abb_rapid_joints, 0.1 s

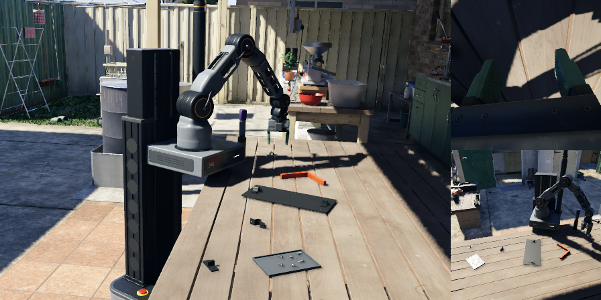R joints -72 36 105 -1 39 -47, 203 432 90, 1 0 -100, 87 49 1, 70. Torso joints 480. Base. Camera 1177 -1409 571, -55 80 -25, 82 57 3
MoveAbsJ [-71.5,35.8,105.1,-0.6,39.4,-47.3], vmax, fine, tool0;
g_MoveTo 69.8;
Set_torso [480.0];
Set_base [0.0,0.0,0.0];

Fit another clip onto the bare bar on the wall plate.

MoveAbsJ [-77.0,40.8,98.6,0.3,40.8,-53.9], vmax, fine, tool0;
Set_base [0.1,0.0,0.0];
